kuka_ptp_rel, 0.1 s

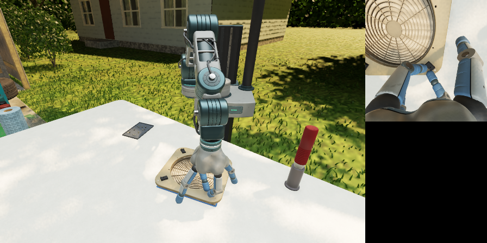R joints 41 -56 46 89 -1 43 -19, 623 14 50, 4 2 -100, 82 57 4, 5, tips 0 -9 157, 98 0 156, 0 14 157, -98 0 156. Torso joints 581. Base. Camera 1071 27 523, -87 -18 -47, -20 98 0

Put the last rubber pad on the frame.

GRIP(4.0)
SET_thumb({thumb_x 0.0, thumb_y -6.0, thumb_z 2.0})
SET_index({index_x 7.6, index_y 0.0, index_z -5.3})
SET_middle({middle_x 0.0, middle_y 7.0, middle_z 3.0})
SET_ring({ring_x -10.6, ring_y 0.0, ring_z -7.3})
